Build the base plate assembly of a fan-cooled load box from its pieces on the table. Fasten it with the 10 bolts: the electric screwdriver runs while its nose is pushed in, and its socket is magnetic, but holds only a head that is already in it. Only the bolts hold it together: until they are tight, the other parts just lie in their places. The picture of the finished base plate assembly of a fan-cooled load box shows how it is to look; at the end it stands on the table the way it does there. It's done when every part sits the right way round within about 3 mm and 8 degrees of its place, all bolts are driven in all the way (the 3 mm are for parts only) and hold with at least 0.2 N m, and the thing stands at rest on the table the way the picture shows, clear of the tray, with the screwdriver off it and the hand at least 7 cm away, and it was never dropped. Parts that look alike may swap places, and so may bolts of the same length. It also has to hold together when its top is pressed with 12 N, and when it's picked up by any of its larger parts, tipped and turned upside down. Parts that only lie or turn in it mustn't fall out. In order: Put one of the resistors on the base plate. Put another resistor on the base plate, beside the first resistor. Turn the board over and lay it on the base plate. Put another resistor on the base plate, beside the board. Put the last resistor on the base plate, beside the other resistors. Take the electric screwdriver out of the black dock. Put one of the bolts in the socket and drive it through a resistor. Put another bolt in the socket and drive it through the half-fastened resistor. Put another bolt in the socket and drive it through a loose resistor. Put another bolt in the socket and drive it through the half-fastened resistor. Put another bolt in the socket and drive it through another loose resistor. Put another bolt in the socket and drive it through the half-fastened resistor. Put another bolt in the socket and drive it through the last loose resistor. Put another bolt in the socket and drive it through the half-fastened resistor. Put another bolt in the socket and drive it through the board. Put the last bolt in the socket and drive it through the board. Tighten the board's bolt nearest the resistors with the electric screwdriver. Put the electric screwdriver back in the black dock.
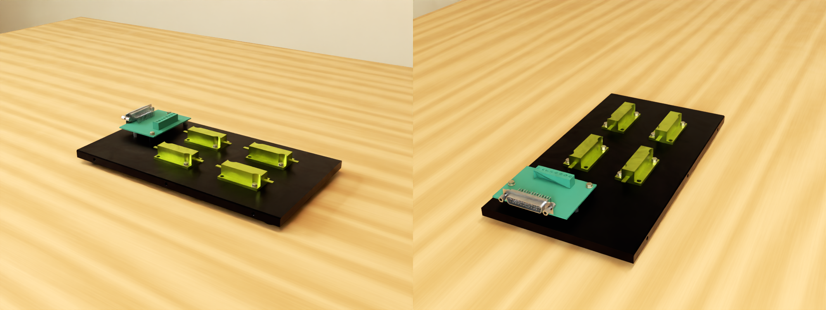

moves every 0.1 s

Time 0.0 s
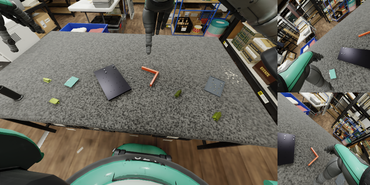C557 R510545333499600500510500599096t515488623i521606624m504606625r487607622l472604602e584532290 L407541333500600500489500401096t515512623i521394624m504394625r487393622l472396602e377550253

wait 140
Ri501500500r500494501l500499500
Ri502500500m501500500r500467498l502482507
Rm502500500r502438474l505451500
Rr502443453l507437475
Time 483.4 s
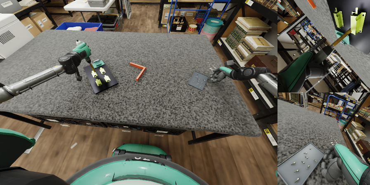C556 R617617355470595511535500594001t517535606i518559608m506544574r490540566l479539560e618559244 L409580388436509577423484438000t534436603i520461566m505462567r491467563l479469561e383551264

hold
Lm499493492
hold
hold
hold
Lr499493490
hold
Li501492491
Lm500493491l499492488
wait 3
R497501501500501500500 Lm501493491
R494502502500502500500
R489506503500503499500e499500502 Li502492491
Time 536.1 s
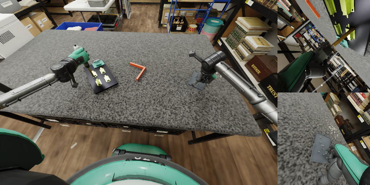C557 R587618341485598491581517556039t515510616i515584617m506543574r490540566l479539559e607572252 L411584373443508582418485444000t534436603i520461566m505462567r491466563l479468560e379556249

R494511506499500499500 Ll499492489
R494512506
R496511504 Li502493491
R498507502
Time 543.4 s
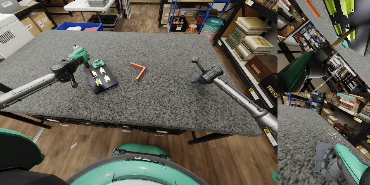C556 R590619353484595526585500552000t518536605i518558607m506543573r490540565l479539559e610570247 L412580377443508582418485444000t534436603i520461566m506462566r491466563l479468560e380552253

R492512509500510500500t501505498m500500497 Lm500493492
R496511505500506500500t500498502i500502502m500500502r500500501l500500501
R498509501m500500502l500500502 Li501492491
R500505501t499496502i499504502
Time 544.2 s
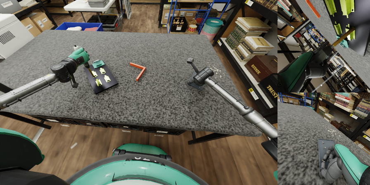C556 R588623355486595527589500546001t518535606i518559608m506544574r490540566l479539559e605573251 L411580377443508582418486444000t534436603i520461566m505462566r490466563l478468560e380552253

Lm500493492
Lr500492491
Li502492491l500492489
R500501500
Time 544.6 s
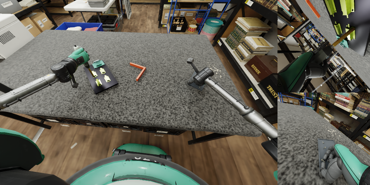C556 R588623355486595527589500546001t518535606i518559608m506544574r490540566l479539559e605573251 L411580377443508582418486444000t534436603i520461566m505462566r491466563l479468560e380552253

R500502501
R500502501
R499502501
Rt500502500i500498500 Li501492491
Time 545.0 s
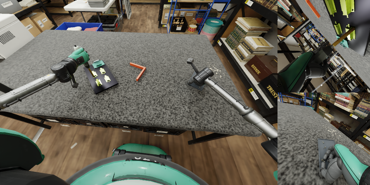C556 R588624355486595528589500546001t517535606i518559608m506544574r490540566l479539559e605573251 L411580378443508582418486444000t535436603i521461566m505462566r491466563l479468560e380552253

Rt500502499i500498499 Lm501493492
Rt501504498i501496498m500500497r500500497l500500498
R500502500t500503499l501500497
Rm500500497
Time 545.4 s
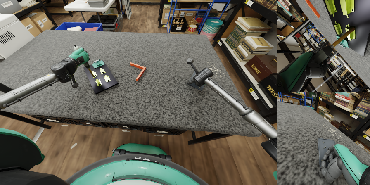C556 R588624355486595527589500546000t518538605i519555606m506544571r490540563l479539557e605573251 L411580378443508582418486444000t535436603i521461566m506462566r491466563l479468560e380552253

Ri500499500m500500497r500500497l501501497 Li500492491r499493490
Rm500500497 Lm500493492
R500500501t500502499i500499500m500500497r500500497l500500498
Ri500499500m500500497r500500497l500500498
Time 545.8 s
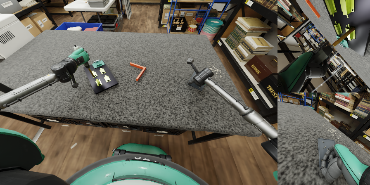C556 R588624355486595527589500546000t518539605i519554606m506544568r491540560l479540555e605573251 L411580378443508582418486444000t534436603i520461566m506462566r491466563l479468560e380552253

Rt500502500i500499500m500500497r500501498
Ri500499500m500500497r499501498l500501498
Rt500502500m500501498
Ri500498500r499501499l500501499 Li501492491
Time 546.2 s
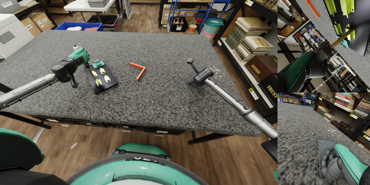C556 R588624355486595527589500546000t518541605i519554606m507544565r490541558l479541553e605573251 L411580378443508582418486444000t534436603i520461566m506462566r491466563l479468560e380552253

Ll499493488
R499500500r500501499
Rt500503499 Lm499493492
hold
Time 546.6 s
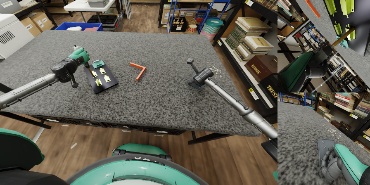C556 R588624355486595527589500546000t518541605i519554607m507545564r490542557l479541552e605573251 L411580377443508582418486444000t534436603i520461566m505462566r491466563l478468560e380552253

Ri501498499
Ri501497499
hold
Ll500492488
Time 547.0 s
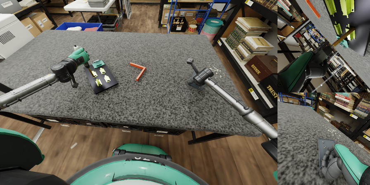C556 R588624355486595527589500546000t518541606i520554607m507545564r490542557l479541552e605573251 L411580377443508582418486444000t534436603i520461566m505462566r491466563l478468560e380552253

Li502492491m501493492
hold
R500499500 L500506500
hold
R499499501
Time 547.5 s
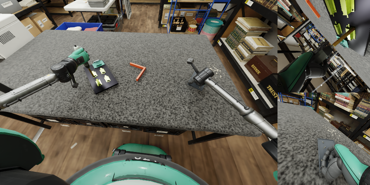C556 R588623354486595527589500546000t518541606i520554607m507545564r490542557l479541552e605573251 L411580378443508582418486444000t535436603i521461566m506462566r491466563l479468560e380552253

R499499501
R499498501 Li501492491
R500496501
R500494501 Lm500493491
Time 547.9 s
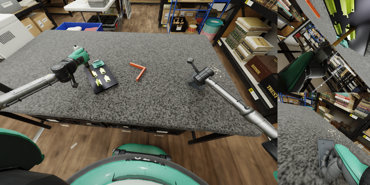C556 R588622355486595527589500546000t518541606i520554607m507545564r490542557l479541552e605573251 L411580378443508582418485444000t535436603i521461566m506462566r491466563l479468560e380552253

R500492501
R500491501 Li500492491
R500492501
hold
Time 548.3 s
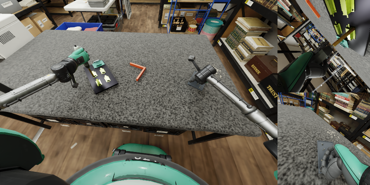C556 R588619355486595527589500546000t518541606i520554607m507545564r490542557l479541552e606572251 L411580378443508582418486444000t534436603i520461566m506462566r491466563l478468560e380552253

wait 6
Lm499493492
Li501492491
hold
Lm500493492r500492491
hold
hold
hold
Rt500504498i500497498 Li502492492
R498497501500499500500m500500499r500501499 L500505499
R496494501501496501500i500496498l500501499 L501503499
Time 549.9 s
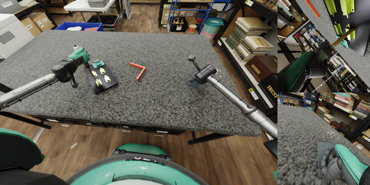C556 R588619355485595527589500546000t518541606i519554607m507545564r490542557l479541552e606572251 L411580377443508582418485444000t534436603i521461566m505462566r491466563l478468560e380552253

R494488500502492502500t501504498 L501500499m501493492
R492485498503486503500m500500499 L501497499i501492491
R489481498505480504500 L502491498
R486479498506474505500 L504485498l500492488
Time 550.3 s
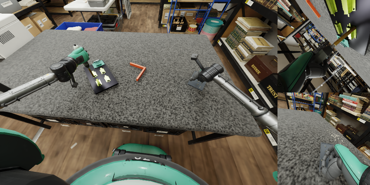C557 R584618351477593528579501562000t518541606i519553607m507545563r490543556l478542551e610573243 L411583373443508582419485444000t535436603i521461566m506462566r491466563l479468560e379555249

R484477498507471506500 L509474498501502501500
R483478497507469506500e519477486 L515468497500503500500
R482481497507468506500 L522465497500504500500
R480484499507467507500 L530466497499505499500i500492491m499493492r499493490
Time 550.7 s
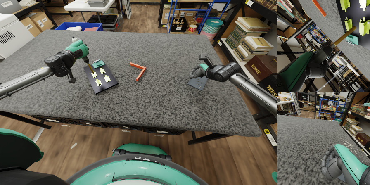C557 R576609350460589523547499588000t518541606i519553607m507545563r490543556l478542551e618565238 L417572372445506584417485447000t535436603i521461566m506462566r491466563l479468560e378551250

R480490500507468507500 L537468497499507499500
R482492501508469508500 L542470496500508499500
R483494500508472509500 L544472496500509500500
R483493500507477512500 L546474496500510500500
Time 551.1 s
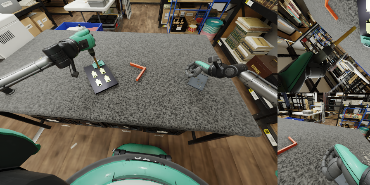C557 R568606349444582510506492599000t518541606i519553607m507545563r490543556l478542551e619563239 L433560371454506589412485456000t534436603i520461566m505462566r491466563l479468560e379551254

R481493500506483517500 L549477496500510500500
R480494499505490522500 L550480495499510499500r499493491
R480493497503498527500 L550479494499510499500
R480491496500503530500 L548478493500510500500
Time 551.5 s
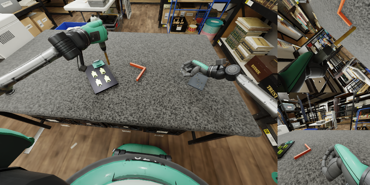C557 R559602349422562505494485599000t518541606i519553607m507545563r490543556l478542551e614571240 L453551370467506594407485468000t534436603i520461566m505462566r491466563l479468560e385556263

R480490496499506532500 L549479493500510500500
R479490496499506533500 L550481493500510499500
R478489496499507533500 L551484494499510499500l499493489
R477488497499507533500 L552488494499510499500
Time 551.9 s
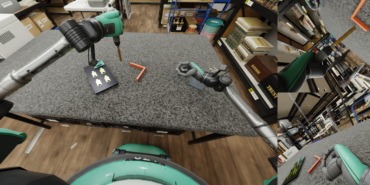C557 R550596348403523512509487599000t518541606i519553607m507545563r490543556l478542551e605583235 L474544367480506598403485481000t534436603i520461566m505462566r491466563l479468560e393559273

R477489497499506532500 L552490495499510500500m500493492
R476490497499504529500e464527491 L553492495500510500500
R473492499499502524500t500504498 L554491496500511500500
R471493501499500518500 L555492496500511499500
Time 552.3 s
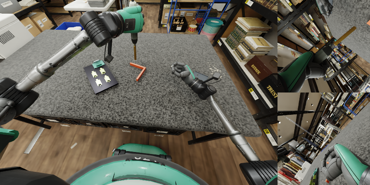C557 R541590347403485518519494598000t518541606i519553607m507545563r490543556l478542551e591594231 L496540366493506600401485494000t534436603i520461566m505462566r491466563l478468560e405561284

R471497502499497511500 L554492495499511499500
R474498502499495506500 L552494495499511500500m501493493
R481499502500496502500 L549496495499510500500i501493491
R487500501500497500500 L546500495500510500500
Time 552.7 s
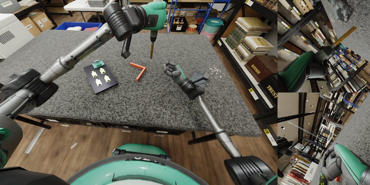C557 R531589348404474514515497599000t518541606i519553607m507545563r490543556l478542551e583597234 L518538364507506600401485508000t534436603i520461566m506462566r491466563l478468560e419561292

L541505496500509499500l500492489
L532508498500507499500
R500500499 L521513499499504500500m500493492
L510514499499502500500
